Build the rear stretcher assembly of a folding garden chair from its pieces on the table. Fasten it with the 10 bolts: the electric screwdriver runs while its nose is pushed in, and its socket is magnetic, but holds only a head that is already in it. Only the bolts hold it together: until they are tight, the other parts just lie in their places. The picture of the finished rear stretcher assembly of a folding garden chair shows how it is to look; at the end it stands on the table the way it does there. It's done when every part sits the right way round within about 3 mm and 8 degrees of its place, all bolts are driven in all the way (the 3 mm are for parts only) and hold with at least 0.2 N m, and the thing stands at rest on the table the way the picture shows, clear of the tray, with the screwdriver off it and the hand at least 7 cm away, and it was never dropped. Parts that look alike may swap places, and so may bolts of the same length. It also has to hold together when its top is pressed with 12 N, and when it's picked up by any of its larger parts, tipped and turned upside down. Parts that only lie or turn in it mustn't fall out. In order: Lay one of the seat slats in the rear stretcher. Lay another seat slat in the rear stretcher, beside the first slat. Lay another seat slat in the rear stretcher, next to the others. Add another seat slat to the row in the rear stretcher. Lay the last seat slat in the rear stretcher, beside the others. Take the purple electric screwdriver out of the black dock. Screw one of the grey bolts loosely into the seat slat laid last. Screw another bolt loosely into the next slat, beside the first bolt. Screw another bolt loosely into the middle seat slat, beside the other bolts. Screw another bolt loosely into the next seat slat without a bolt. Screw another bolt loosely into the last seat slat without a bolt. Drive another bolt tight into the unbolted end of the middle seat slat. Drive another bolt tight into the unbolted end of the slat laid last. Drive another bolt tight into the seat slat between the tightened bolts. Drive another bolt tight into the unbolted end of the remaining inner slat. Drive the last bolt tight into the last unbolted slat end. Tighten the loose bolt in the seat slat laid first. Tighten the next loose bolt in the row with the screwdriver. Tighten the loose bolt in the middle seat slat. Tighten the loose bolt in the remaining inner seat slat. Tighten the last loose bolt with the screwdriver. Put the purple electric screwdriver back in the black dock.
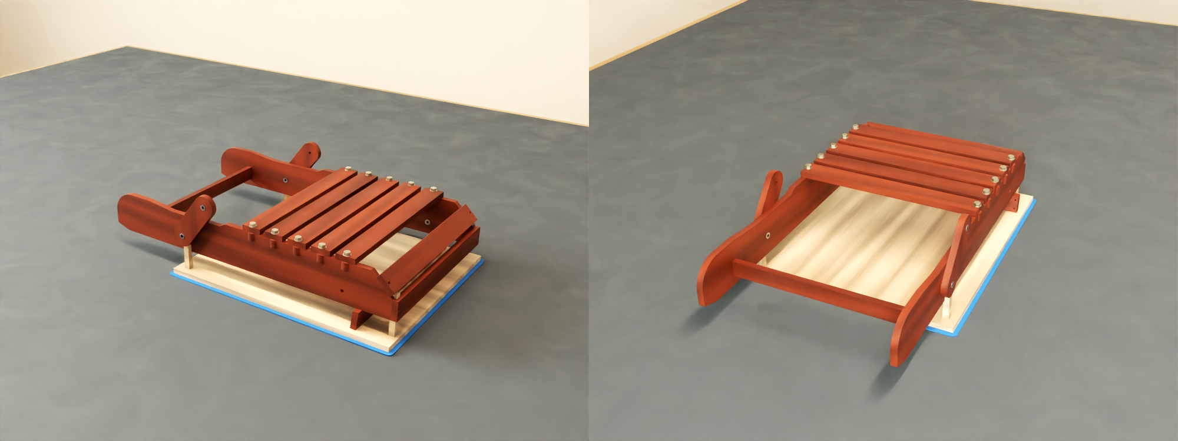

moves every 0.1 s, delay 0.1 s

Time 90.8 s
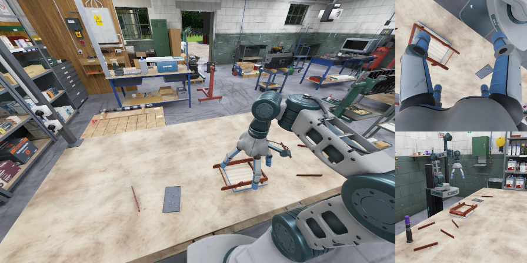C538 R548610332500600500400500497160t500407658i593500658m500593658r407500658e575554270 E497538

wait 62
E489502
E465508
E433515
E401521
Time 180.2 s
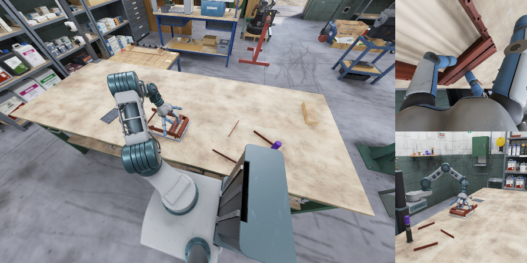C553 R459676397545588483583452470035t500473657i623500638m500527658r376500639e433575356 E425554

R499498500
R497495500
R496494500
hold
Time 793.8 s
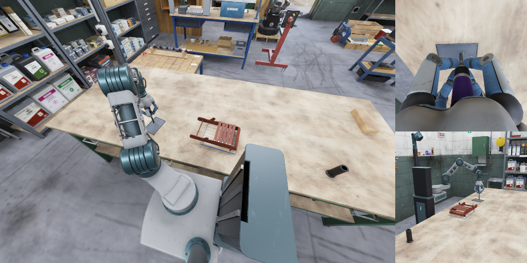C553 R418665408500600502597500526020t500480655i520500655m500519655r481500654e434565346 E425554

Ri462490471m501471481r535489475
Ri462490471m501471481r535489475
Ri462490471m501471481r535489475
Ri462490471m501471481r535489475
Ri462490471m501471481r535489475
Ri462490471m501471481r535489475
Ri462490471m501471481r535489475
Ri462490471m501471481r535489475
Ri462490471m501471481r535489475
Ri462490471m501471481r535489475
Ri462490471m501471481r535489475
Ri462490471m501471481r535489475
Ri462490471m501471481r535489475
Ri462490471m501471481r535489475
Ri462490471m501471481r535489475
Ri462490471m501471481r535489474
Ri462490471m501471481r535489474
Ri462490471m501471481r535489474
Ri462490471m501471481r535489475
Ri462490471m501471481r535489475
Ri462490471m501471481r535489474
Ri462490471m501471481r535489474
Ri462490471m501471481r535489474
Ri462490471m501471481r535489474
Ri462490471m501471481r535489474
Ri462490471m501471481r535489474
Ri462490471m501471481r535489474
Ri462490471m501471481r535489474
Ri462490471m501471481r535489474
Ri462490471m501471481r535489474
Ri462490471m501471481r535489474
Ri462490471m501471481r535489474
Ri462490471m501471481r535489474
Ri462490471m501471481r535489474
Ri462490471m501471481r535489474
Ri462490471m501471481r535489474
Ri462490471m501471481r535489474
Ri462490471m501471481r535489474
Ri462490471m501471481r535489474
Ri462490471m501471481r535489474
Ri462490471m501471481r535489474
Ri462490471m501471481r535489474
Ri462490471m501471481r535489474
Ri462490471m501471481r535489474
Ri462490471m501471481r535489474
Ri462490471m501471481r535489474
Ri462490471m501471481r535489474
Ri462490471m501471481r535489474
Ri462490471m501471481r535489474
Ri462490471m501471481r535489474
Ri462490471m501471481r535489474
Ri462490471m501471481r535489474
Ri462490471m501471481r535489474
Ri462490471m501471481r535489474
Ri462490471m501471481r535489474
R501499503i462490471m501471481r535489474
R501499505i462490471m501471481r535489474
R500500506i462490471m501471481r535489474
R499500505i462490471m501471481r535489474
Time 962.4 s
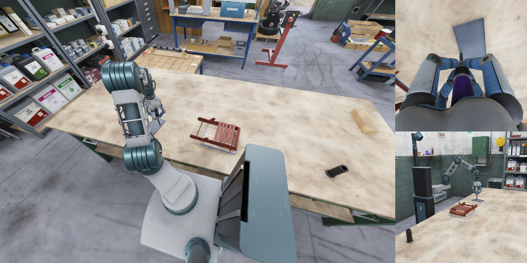C553 R431664402498600500496500600020t500481655i519500655m500520655r481500654e442559342 E425554

R500477499500502500500t501524486i461495471m504464474r533494476
R501471500500504500500t501524486i461495471m504464474r533494476
R503466500500505500500t501524486i461495471m504464474r533494476
R508466500500506500500t501524486i461495471m504464474r533494476
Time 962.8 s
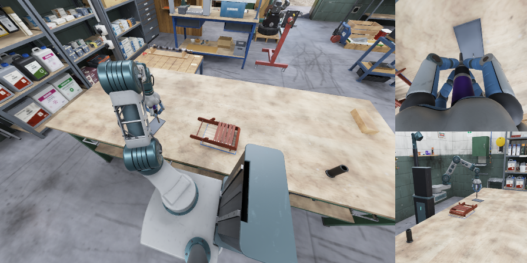C553 R431655402498600500499500600020t500481655i519500655m500520655r481500654e443557339 E425554

R514469499500507500500t501524486i461495471m504464474r533494476
R521475499500508500500t501524486i461495471m504464474r533494476
R527481499500508500500t501524486i461495471m504464474r533494476
R535489499500509500500t501524486i461495471m504464474r533494476
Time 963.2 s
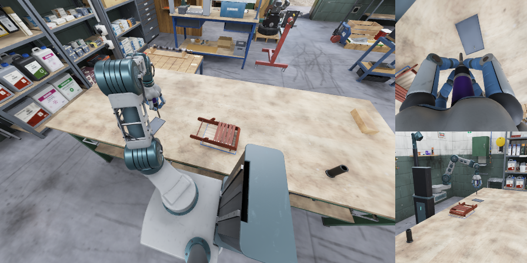C553 R436642402498600501510499600020t500481655i519500655m500520655r481500654e446553333 E425554

R542494499500509500500t501524486i461495471m504464474r533494476
R549498499500510500500t501524486i461495471m504464474r533494476
R553500498500510500500t501524486i461495471m504464474r533494476
R553501497500510500500t501524485i461495471m504464473r533494476
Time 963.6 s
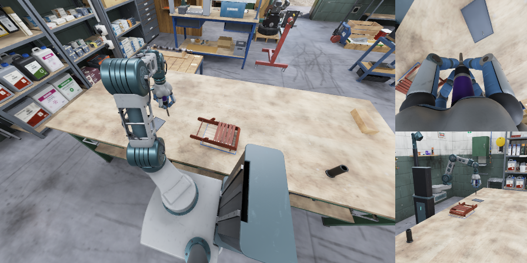C553 R454639401498600501523499597020t500481655i519500655m500520655r481500654e452552331 E425554

R553500496500511500500t501524485i461495471m504464473r533494476
R553499496500511499500t501524486i461495471m504464474r533494476
R553499495499511499500t501524486i461495471m504464474r533494476
R553499496499511500500t501524486i461495471m504464474r533494476
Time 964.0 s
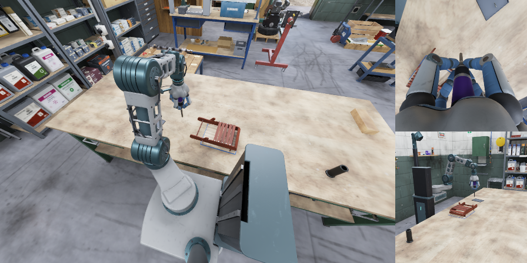C553 R477640399498600502538499592020t500481655i519500655m500520655r481500654e460551332 E425554

R553499496500511500500t501524486i461495471m504464474r533494476
R553499496500511499500t501524485i461495471m504464473r533494476
R553499496500511499500t501524485i461495471m504464473r533494476
R553499495500510500500t501524486i461495471m504464474r533494476
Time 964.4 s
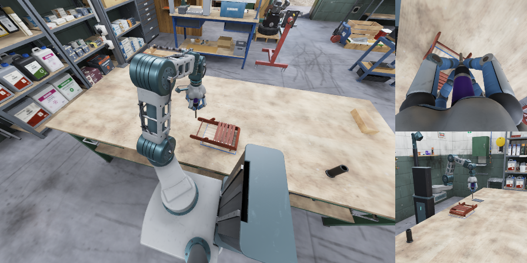C553 R500640397499600501553500585020t500481655i519500655m500520655r481500654e470552335 E425554

R553498495501510500500t501524486i461495471m504464474r533494476
R553497495501510500500t501524486i461495471m504464474r533494476
R553499496500510500500t501524485i461495471m504464473r533494476
R553500496500509499500t501524485i461495471m504464473r533494476
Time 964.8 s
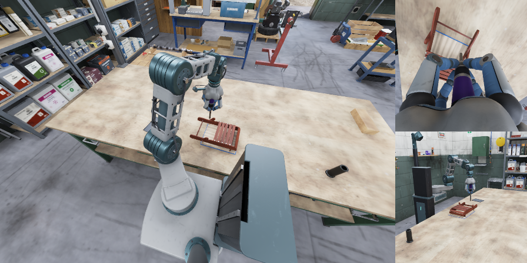C553 R522639395499600502565500576020t500481655i519500655m500520655r481500654e482553338 E425554

R551500496500508499500t501524486i461495471m504464474r533494476
R547500497500507499500t501524486i461495471m504464474r533494476
R542501498500507500500t501524486i461495471m504464474r533494476
R536502498501507500500t501524485i461495471m504464473r533494476
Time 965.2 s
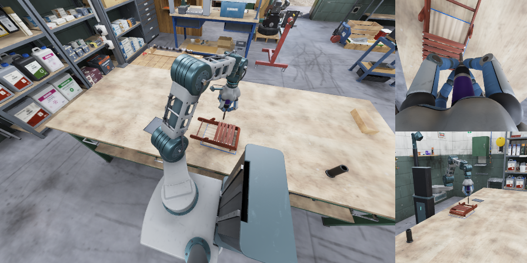C553 R544640393499600501574500567020t500481655i519500655m500520655r481500654e496557342 E425554

R529504498501505499500t501524485i461495471m504464473r533494476
R520507498500504499500t501524486i461495471m504464474r533494476
R513510499t501524486i461495471m504464474r533494476
R506510499t501524486i461495471m504464474r533495476
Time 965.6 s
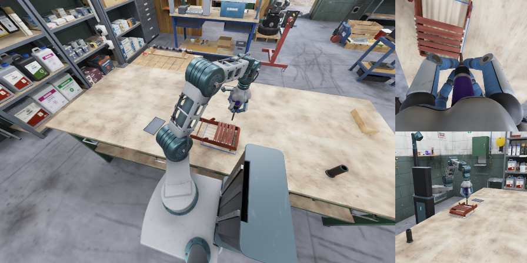C553 R557642392499600502579500561020t500481655i519500655m500520655r481500654e505560344 E425554

R501508499t501524485i461495471m504464473r533495476
R499504499t501524485i461495471m504464473r533495476
Rt501524486i461495471m504464474r533495476
R500499500t501524486i461495471m504464474r533495476
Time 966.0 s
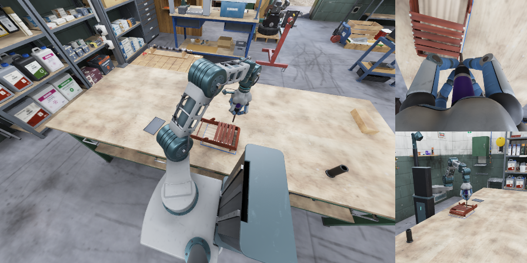C553 R559646391500600502580499560020t500481655i519500655m500520655r481500654e506561345 E425554

Rt501524486i461495471m504464474r533495476
Rt501524485i461495471m504464473r533495476
Rt501524485i461495471m504464473r533495476
Rt501524486i461495471m504464474r533495476
Rt501524486i461495471m504464474r533495476
Rt501524486i461495471m504464474r533495476
Rt501524485i461495471m504464473r533495476
Rt501524485i461495471m504464473r533495476
Rt501524486i461495471m504464474r533495476
Rt501524486i461495471m504464474r533495476
Rt501524486i461495471m504464474r533495476
Rt501524485i461495471m504464473r533495476
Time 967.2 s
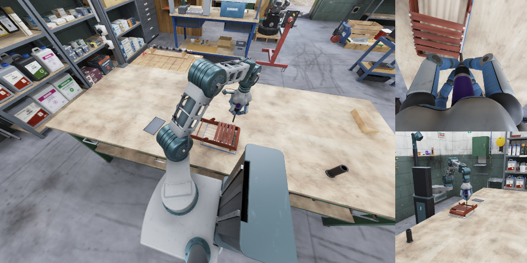C553 R559646392500600502580499560020t500481655i519500655m500520655r481500654e506561345 E425554

Rt501524485i461495471m504464473r533495476
Rt501524485i461495471m504464473r533495476
Rt501524486i462495471m504464474r534495476
Rt501524486i462495471m504464474r534495476
Rt501524486i461495471m504464474r533495476
Rt501524486i461495472m504464474r533495476
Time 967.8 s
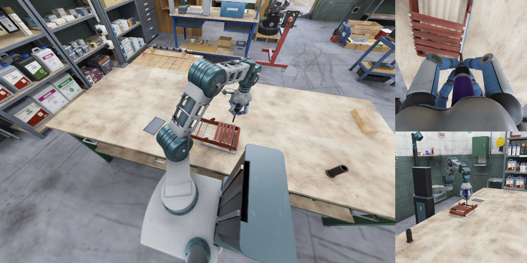C553 R559646392500600502580499560020t500481655i519500655m500520655r481500654e506561345 E425554

Rt501524486i461495472m504464474r534495476
Rt501524485i462495471m504464473r534495476
Rt501524486i461495471m504464474r534495476
Rt501524486i461495471m504464474r534495476
Rt501524486i461495471m504464474r534495476
Rt501524486i461495471m504464474r534495476
Rt501524486i461495471m504464474r534495476
Rt501524486i461495471m504464474r534495476
Rt501524486i461495471m504464474r534495476
Rt501524486i461495471m504464474r534495476
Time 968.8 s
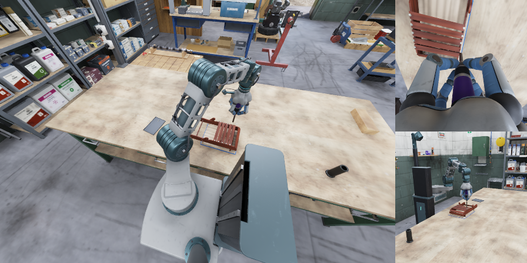C553 R559646392500600502580499560020t500481655i519500656m500520655r481500654e506561345 E425554

Rt501524486i461495471m504464474r534495476
Rt501524486i461495471m504464474r534495476
Rt501524486i461495471m504464474r534495476
Rt501524486i461495471m504464474r534495476
R498501499t501524486i461495471m504464474r534495476
R495504497500500501500t501524486i461495471m504464474r534495476
R493505496t501524486i461495471m504464474r534495476
R496504498t501524486i461495471m504464474r534495476
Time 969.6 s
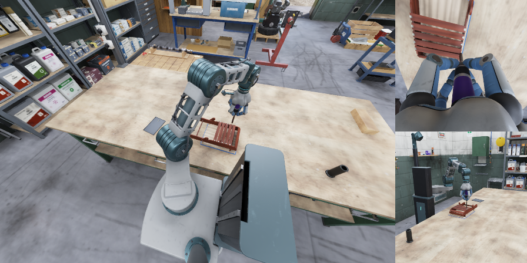C553 R557647391499600502580500560020t500481655i519500656m500520655r481500654e506561345 E425554

Rt501524486i461495471m504464474r534495476
R500500500t501524486i461495471m504464474r534495476
Rt501524486i461495471m504464474r534495476
Rt501524486i461495471m504464474r534495476
Rt501524486i461495471m504464474r534495476
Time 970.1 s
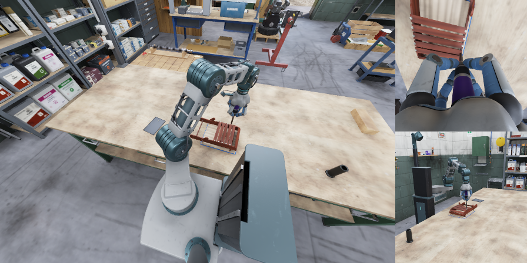C553 R557648391499600502580500560020t500481655i519500656m500520655r481500654e505561345 E425554

Rt501524486i461495471m504464474r534495476
Rt501524486i461495471m504464474r534495476
Rt501524486i461495471m504464474r534495476
Rt501524486i461495471m504464474r534495476
Rt501524486i461495471m504464474r534495476
Rt501524486i461495471m504464474r534495476
Rt501524486i461495471m504464474r534495476
Rt501524486i461495471m504464474r534495476
Rt501524486i461495471m504464474r534495476
Rt501524486i461495471m504464474r534495476
Rt501524486i461495471m504464474r534495476
Rt501524486i461495471m504464474r534495476
Rt501524486i461495471m504464474r534495476
R501499499t501524486i461495471m504464474r534495476
Rt501524486i461495471m504464474r534495476
Rt501524486i461495471m504464474r534495476
Rt501524486i461495471m504464474r534495476
Rt501524486i461495471m504464474r534495476
Rt501524486i461495471m504464474r534495476
Rt501524486i461495471m504464474r534495476
Rt501524486i461495471m504464474r534495476
Rt501524486i461495471m504464474r534495476
Rt501524486i461495471m504464474r534495476
R500499501t501524486i461495471m504464474r534495476
Rt501524486i461495471m504464474r534495476
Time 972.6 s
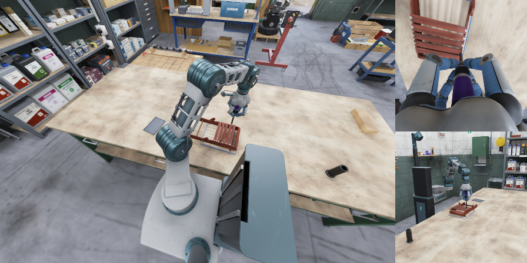C553 R557648390499600502580500560020t500481655i519500656m500520655r481500654e506561345 E425554

Rt501524486i461495471m504464474r534495476
Rt501524486i461495471m504464474r534495476
Rt501524486i461495471m504464474r534495476
Rt501524486i461495471m504464474r534495476
Rt501524486i461495471m504464474r534495476
Rt501524486i461495471m504464474r534495476
Rt501524486i461495471m504464474r534495476
Rt501524486i461495471m504464474r534495476
R500498499t501524486i461495471m504464474r534495476
Rt501524486i461495471m504464474r534495476
Rt501524486i461495471m504464474r534495476
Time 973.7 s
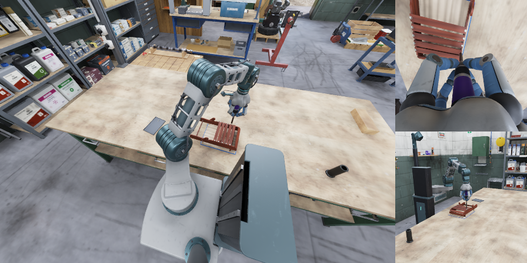C553 R557648391499600502580500560020t500481655i519500656m500520655r481500654e506561345 E425554

Rt501524486i461495471m504464474r534495476
Rt501524486i461495471m504464474r534495476
Rt501524486i461495471m504464474r534495476
Rt501524486i461495471m504464474r534495476
Rt501524486i461495471m504464474r534495476
Rt501524486i461495471m504464474r534495476
Rt501524486i461495471m504464474r534495476
R499500500t501524486i461495471m504464474r534495476
Rt501524486i461495471m504464474r534495476
Rt501524486i461495471m504464474r534495476
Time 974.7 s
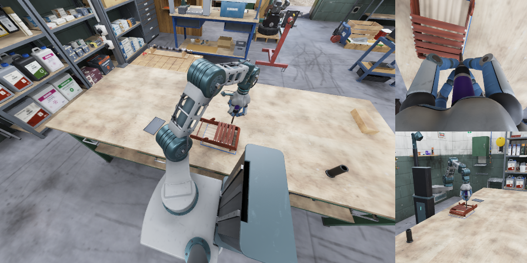C553 R557648391499600502580500560020t500481655i519500656m500520655r481500654e506561345 E425554

R500499499t501524486i461495471m504464474r534495476
Rt501524486i461495471m504464474r534495476
Rt501524486i461495471m504464474r534495476
Rt501524486i461495471m504464474r534495476
Rt501524486i461495471m504464474r534495476
Rt501524486i461495471m504464474r534495476
R500501500t501524486i461495471m504464474r534495476
R500503500t501524486i461495471m504464474r534495476
Rt501524486i461495471m504464474r534495476
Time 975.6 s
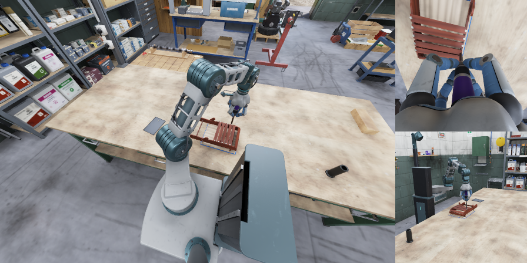C553 R557648390499600502580500560020t500481655i519500656m500520655r481500654e506561345 E425554

R499500500t501524486i461495471m504464474r534495476
Rt501524486i461495471m504464474r534495476
Rt501524486i461495471m504464474r534495476
Rt501524486i461495471m504464474r534495476
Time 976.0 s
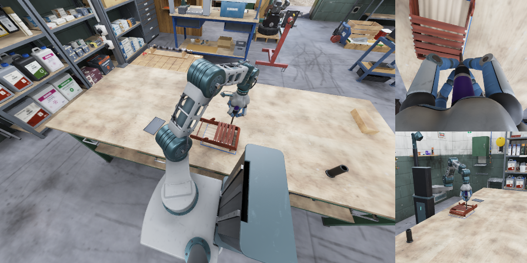C553 R557649391499600502580500560020t500481655i519500656m500520655r481500654e506561345 E425554

Rt501524486i461495471m504464474r534495476
Rt501524486i461495471m504464474r534495476
Rt501524486i461495471m504464474r534495476
Rt501524486i461495471m504464474r534495476
Rt501524486i461495471m504464474r534495476
Rt501524486i461495471m504464474r534495476
Rt501524486i461495471m504464474r534495476
Rt501524486i461495471m504464474r534495476
Rt501524486i461495471m504464474r534495476
Rt501524486i461495471m504464474r534495476
Rt501524486i461495471m504464474r534495476
Rt501524486i461495471m504464474r534495476
Rt501524486i461495471m504464474r534495476
Rt501524486i461495471m504464474r534495476
Rt501524486i461495471m504464474r534495476
Rt501524486i461495471m504464474r534495476
Rt501524486i461495471m504464474r534495476
Rt501524486i461495471m504464474r534495476
R500500500t501524486i461495471m504464474r534495476
R500501500t501524486i461495471m504464474r534495476
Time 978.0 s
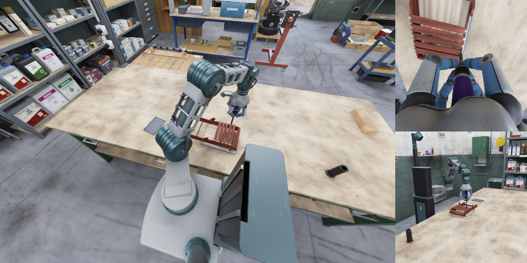C553 R557649391499600502580500560020t500481655i519500656m500520655r481500654e506561345 E425554

R500501500t501524486i461495471m504464474r534495476
R500501500t501524486i461495471m504464474r534495476
R500501500t501524486i461495471m504464474r534495476
R500501500t501524486i461495471m504464474r534495476
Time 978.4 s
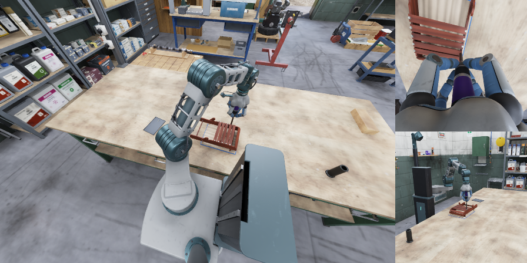C553 R557650391499600502580500560020t500481655i519500656m500520655r481500654e506561345 E425554

Rt501524486i461495471m504464474r534495476
Rt501524487i461495471m504464474r534495476
Rt501524487i461495471m504464474r534495476
Rt501524486i461495471m504464474r534495476
Rt501524486i461495471m504464474r534495476
Rt501524486i461495471m504464474r534495476
Rt501524486i461495471m504464474r534495476
R499500500t501524486i461495471m504464474r534495476
Rt501524486i461495471m504464474r534495476
R499500501t501524486i461495471m504464474r534495476
Rt501524486i461495471m504464474r534495476
Rt501524486i461495471m504464474r534495476
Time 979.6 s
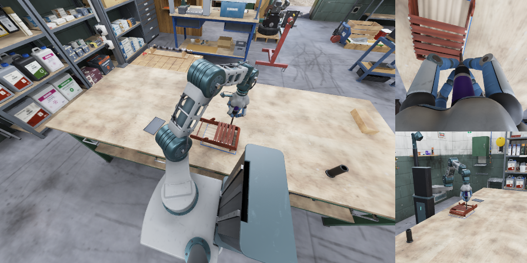C553 R557650391499600502580500560020t500481656i519500656m500520655r481500654e506561345 E425554

R499500500t501524486i461495471m504464474r534495476
R499500499t501524486i461495471m504464474r534495476
R499500498t501524486i461495471m504464474r534495476
R500500498t501524486i461495471m504464474r534495476
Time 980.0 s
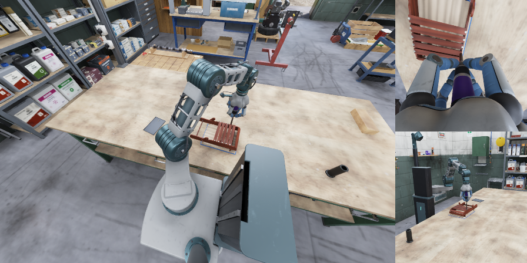C553 R556650391499600502580500560020t500481656i519500656m500520655r481500654e505561345 E425554

R501500499t501524486i461495471m504464474r534495476
Rt501524486i461495471m504464474r534495476
R501500501t501524486i461495471m504464474r534495476
Rt501524486i461495471m504464474r534495476
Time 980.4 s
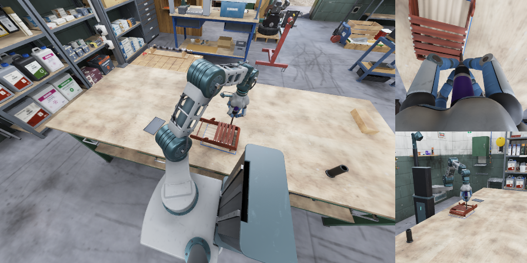C553 R556650390499600502580500560020t500481656i519500656m500520655r481500654e505561345 E425554

R500500502t501524486i461495471m504464474r534495476
R499501501t501524486i461495471m504464474r534495476
R498502500500500500500t501522487i463495473m504464473r534495475
Rt501523487i463495473m504464474r534495476
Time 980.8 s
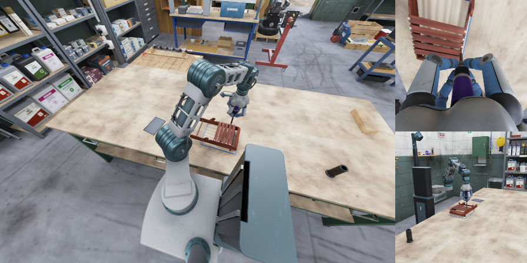C553 R557650391499600502580500560021t500480656i519500656m500520655r481500654e506561345 E425554

Rt501524486i462495472m504464474r534495476
Rt501524486i461495471m504464474r534495476
Rt501524486i462495471m504464474r534495476
Rt501523487i462495472m504464474r534495476
Rt501523487i462495472m504464474r534495476
Rt501523486i462495472m504464474r534495476
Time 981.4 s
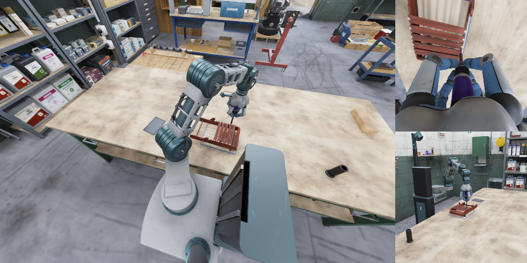C553 R556650391499600502580499560021t500480656i519500656m500520655r481500654e505561345 E425554

Rt501524486i462495472m504464474r534495476
R500500500t501524486i462495472m504464474r534495476
R500499499t501524486i462495472m504464474r534495476
Rt501523486i462495471m504464474r534495476
Rt501524486i462495472m504464474r534495476
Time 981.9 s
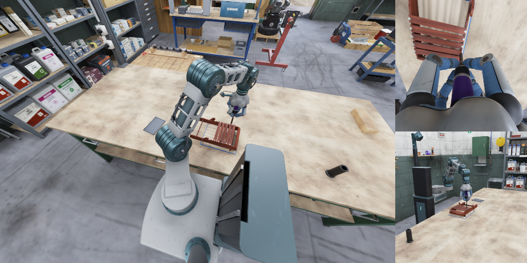C553 R556649391499600502580499560021t500480656i519500656m500520655r481500654e505561345 E425554

Rt501524486i462495472m504464474r534495476
Rt501524486i462495472m504464474r534495476
Rt501524486i462495472m504464474r534495476
Rt501524486i462496471m504464474r534495476
